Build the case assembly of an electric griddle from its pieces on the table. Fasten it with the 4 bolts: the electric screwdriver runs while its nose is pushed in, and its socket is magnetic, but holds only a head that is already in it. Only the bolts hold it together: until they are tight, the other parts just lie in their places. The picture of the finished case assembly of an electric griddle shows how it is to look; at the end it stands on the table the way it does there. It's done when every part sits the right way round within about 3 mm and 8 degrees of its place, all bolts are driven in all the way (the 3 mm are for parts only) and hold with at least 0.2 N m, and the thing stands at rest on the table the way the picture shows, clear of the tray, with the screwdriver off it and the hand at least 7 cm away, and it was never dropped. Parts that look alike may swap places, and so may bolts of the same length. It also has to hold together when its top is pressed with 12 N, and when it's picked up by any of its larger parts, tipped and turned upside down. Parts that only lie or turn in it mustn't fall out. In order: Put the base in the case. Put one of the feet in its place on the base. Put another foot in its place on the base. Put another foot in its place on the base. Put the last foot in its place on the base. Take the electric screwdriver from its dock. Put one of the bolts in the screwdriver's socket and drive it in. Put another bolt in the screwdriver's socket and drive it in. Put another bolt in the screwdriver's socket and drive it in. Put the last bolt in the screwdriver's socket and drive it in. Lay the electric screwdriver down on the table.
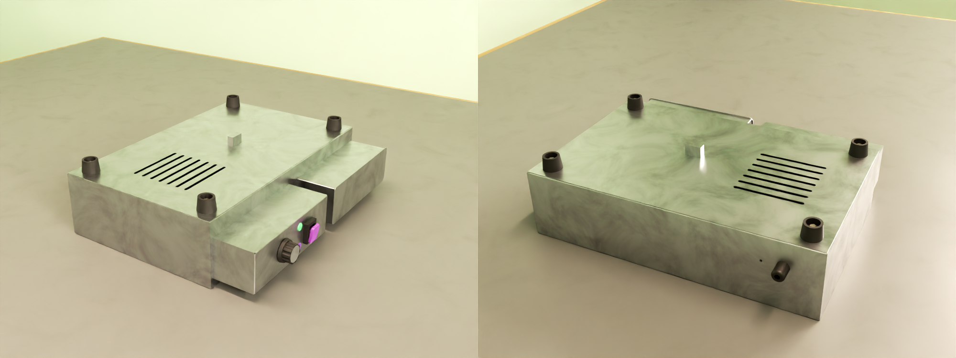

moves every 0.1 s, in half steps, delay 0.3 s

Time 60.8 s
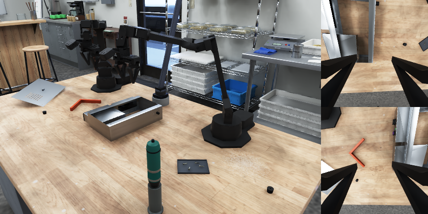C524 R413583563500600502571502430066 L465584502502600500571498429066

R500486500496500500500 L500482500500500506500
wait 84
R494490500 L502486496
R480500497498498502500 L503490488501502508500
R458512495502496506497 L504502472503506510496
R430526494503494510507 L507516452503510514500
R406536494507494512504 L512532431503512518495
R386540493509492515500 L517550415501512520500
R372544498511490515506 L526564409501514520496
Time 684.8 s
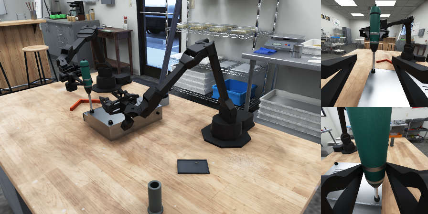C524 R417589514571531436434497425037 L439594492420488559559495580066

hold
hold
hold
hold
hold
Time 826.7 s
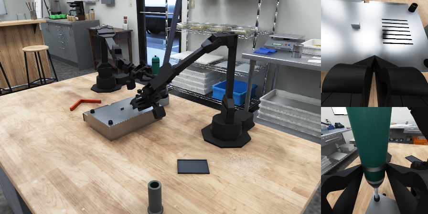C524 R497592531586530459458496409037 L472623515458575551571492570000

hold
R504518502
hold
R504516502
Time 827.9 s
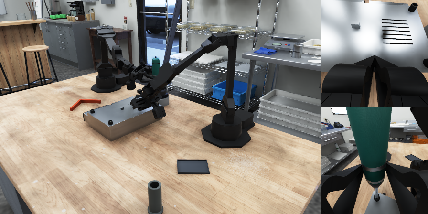C524 R497593531586531459457497410037 L472623515458575551571492570000

R506450502490498495500
R506434504488498493500
R508426506486500493500
R508426506
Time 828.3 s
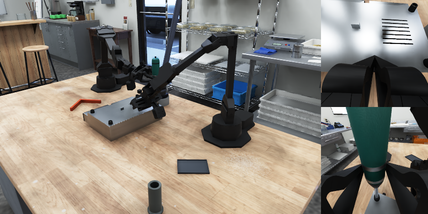C524 R497592531586530459458497409037 L472623515458575552571492570000

hold
hold
hold
hold
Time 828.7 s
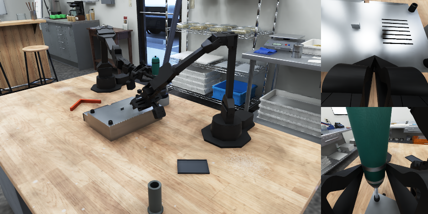C524 R497592531586530459458496409037 L472623515458575552571492570000

hold
hold
hold
hold
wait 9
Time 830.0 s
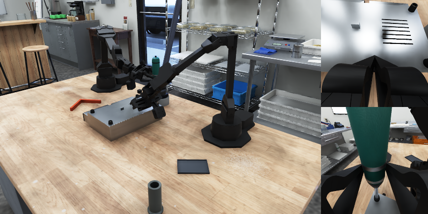C524 R497592531586531459458496409037 L472623515458575552571492570000

hold
hold
hold
hold
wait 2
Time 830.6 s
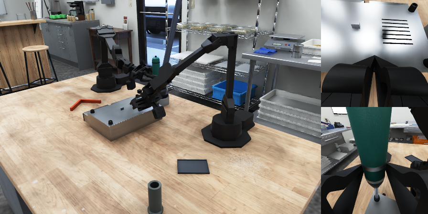C524 R497592531586531459458496409037 L472623515458575552571492570000

hold
hold
hold
hold
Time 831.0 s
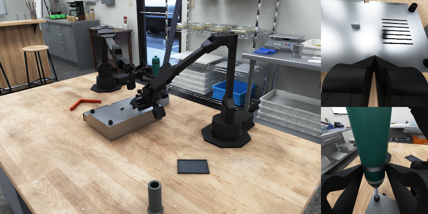C524 R497592531586531459458496409037 L472623515458575552571492570000

hold
hold
hold
hold
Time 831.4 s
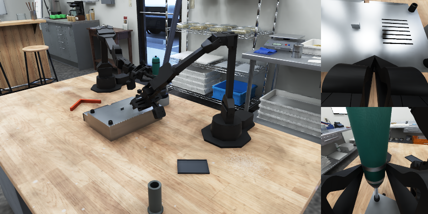C524 R497592531586531459458496409037 L472623515458575552571491570000

hold
hold
hold
hold
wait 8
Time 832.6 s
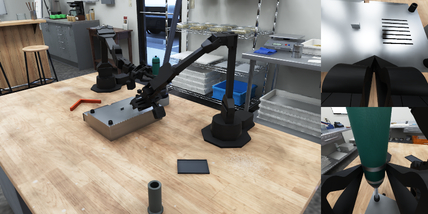C524 R497592531586531459458496409037 L472623515458575552571491570000

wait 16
R504438504491498491500
R504454502492500494500
R502470502494500496500
R500486500498500498500
R500500498500500500500
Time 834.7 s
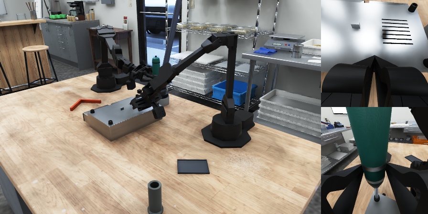C524 R497592531586531459458496409037 L472623515458575552571491570000

R500516498504500502500
R500522498
R500520498
hold
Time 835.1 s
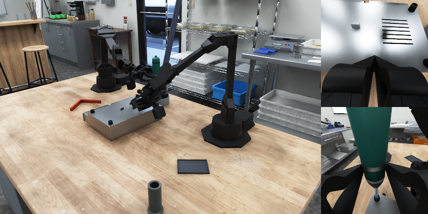C524 R497592531586531459458496409037 L472623515458575552571491570000

hold
R500516500
hold
hold
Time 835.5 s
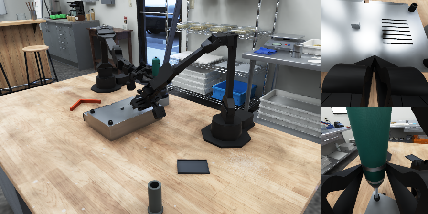C524 R497593531586531459458497409037 L472623515458575552571491570000

hold
hold
hold
hold
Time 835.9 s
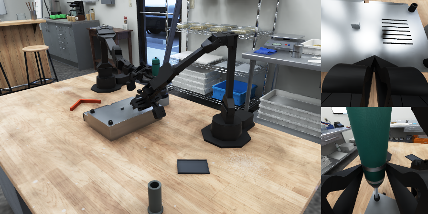C524 R497593531586531459458497409037 L472623515458575552571491570000

hold
hold
R500514502
hold
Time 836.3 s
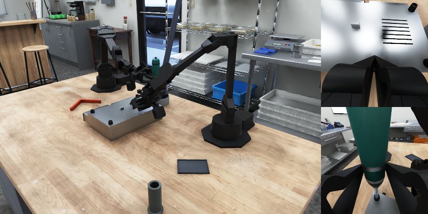C524 R497593531586531459458497409037 L472623515458575552571491570000

hold
R502514502502500504500
hold
hold
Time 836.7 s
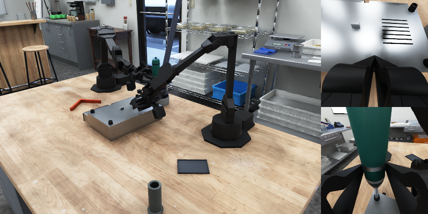C524 R497593531586531459458497409037 L472623515458575552571491570000

hold
hold
R500514502
hold
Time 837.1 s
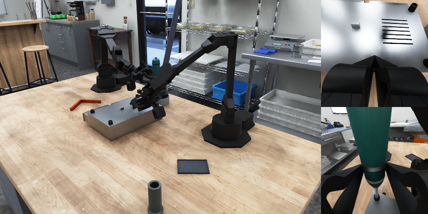C524 R497594531586531459457497410037 L472623515458575552571491570000

hold
hold
R500514500
hold
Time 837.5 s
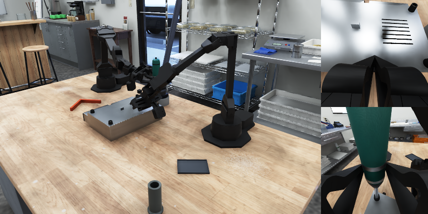C524 R497594531586531459457497410037 L472623515458575552571491570000

hold
hold
R502510500
hold
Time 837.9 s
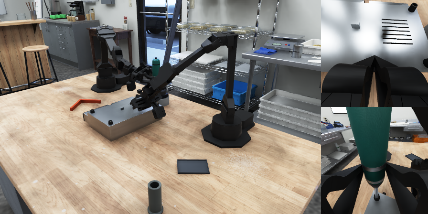C524 R497594531585531459457497410037 L472623515458575552571491570000

hold
R500510502
hold
R500512502
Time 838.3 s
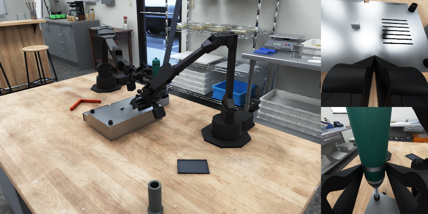C524 R497594531585532459457497410037 L472623515458575552571491570000

hold
hold
R500512502502500502500
hold
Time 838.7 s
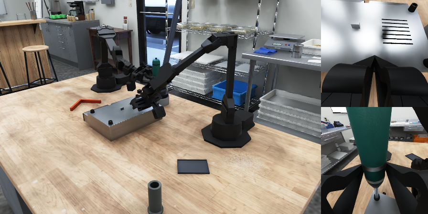C524 R497594531585532459458497409037 L472623515458575552571491570000

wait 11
R500514502
R498516502
R498520502
R498524502504500504500
R500528504
R500532504
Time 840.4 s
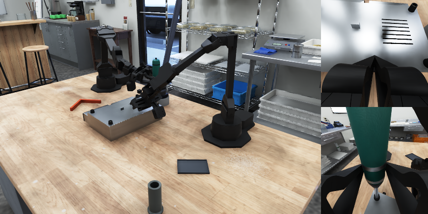C524 R497594531586532459457497410037 L472623515458575552571491570000

R500534504504498506500
R500538504
R500540504505498508500
hold
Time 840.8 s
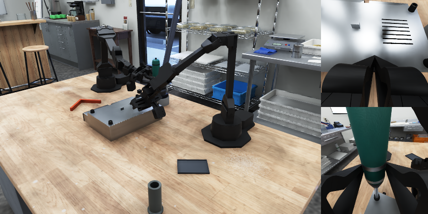C524 R497594531586531459457498410037 L472623515458575552571491570000

R500540504
hold
hold
hold
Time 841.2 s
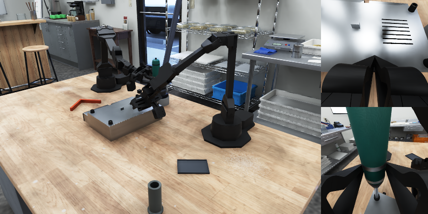C524 R497594531586531459457498410037 L472623515458575552571491570000

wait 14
R500534504504498506500
R500520504502498504500
R502506506498498502500
R502490506496498502500
R501476508494500500500
R501460508492500497500
R501448510490498495500
R501436510488498493500
R501428510487498491500
R499426508
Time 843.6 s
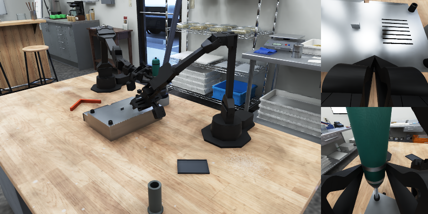C524 R497593531586531459458497409037 L472623515458575552571491570000

R499426508
hold
hold
hold
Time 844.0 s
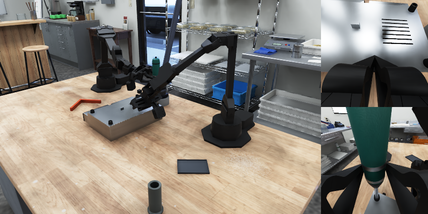C524 R497593531586531459458495409037 L472623515458575552571491570000

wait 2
L508524495496500494500
L506514494496500498500
L502504496498500500500
L498496496498500502500
R500432506491500491500 L494486498500500504500
R500438506 L492476499500500506500
R500446506492500494500 L490472499499500508500
R500454504494502494500
R502464504496502496500
R502472502
R500480502498500498500
R500488500498500500500
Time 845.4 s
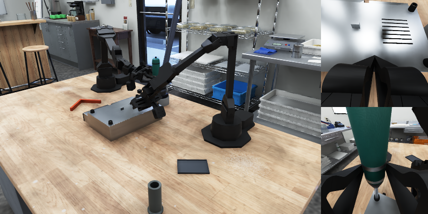C524 R497593531586531459458496409037 L472623515458575551571492570000

R500496500500500500500
R500506498502500502500
R500514498
R500520496504500502500
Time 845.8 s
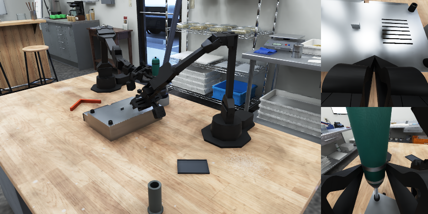C524 R497593531586531459458496409037 L472623515458575551571492570000

R500520496
hold
hold
hold
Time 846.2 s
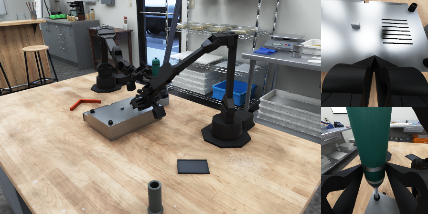C524 R497594531586531459458497409037 L472623515458575551571492570000

hold
R502516496502500504500
hold
R502516498
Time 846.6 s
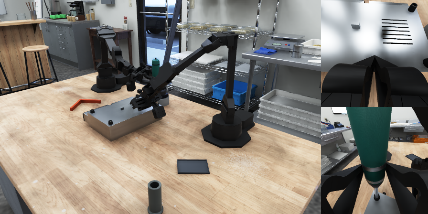C524 R497594531586531459458497409037 L472623515458575551571492570000

hold
hold
hold
hold
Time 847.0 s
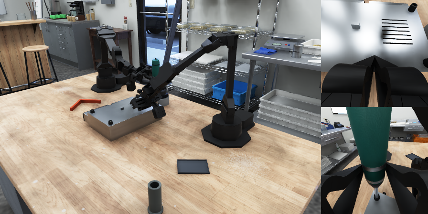C524 R497594531586531459458498409037 L472623515458575551571492570000

hold
hold
hold
hold
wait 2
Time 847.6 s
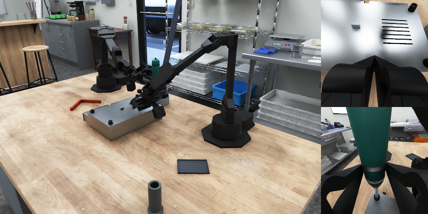C524 R497594531586531459458498409037 L472623515458575551571492570000

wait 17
L494480500500500506500
L496490500500500504500
L500500500500500500500
L502512498498500498500
L506522498498500496500
L508528499496500494500
L510532497
hold
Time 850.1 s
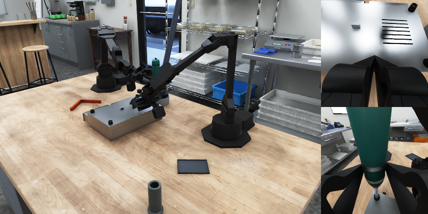C524 R497594531586531459458498409037 L472623515458575551571492570000

hold
hold
hold
hold
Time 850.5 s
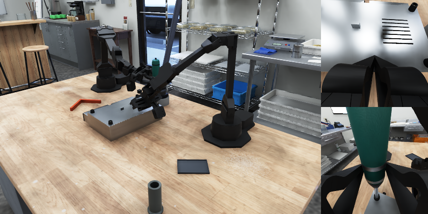C524 R497594531586531459458498409037 L472623515458575551571492570000

hold
hold
R502508500
R502496502498500502500
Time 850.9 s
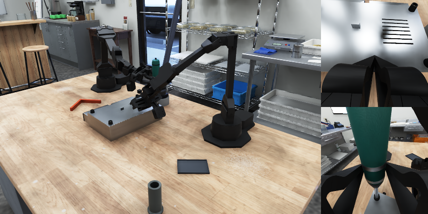C524 R497594531586531459458498409037 L472623515458575551571492570000

R502484502496500500500
R500472504494500498500
R500460506492500497500
R500448506490500495500
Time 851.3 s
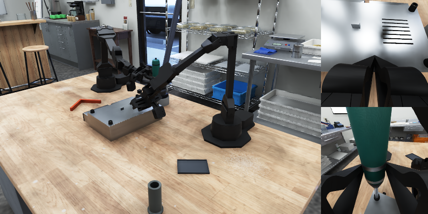C524 R497594531586531459458498409037 L472623515458575551571492570000

R500440506488500493500
R498430506
R498418506487500491500
R500404506485500489500
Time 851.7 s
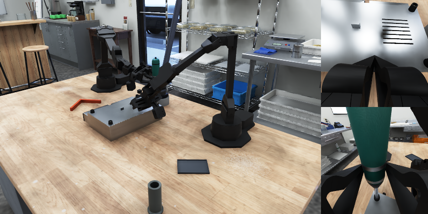C524 R497593531586531459458497409037 L472623515458575551571492570000

R500390506
R497378508483500489500
R498362506483500487500
R500352506
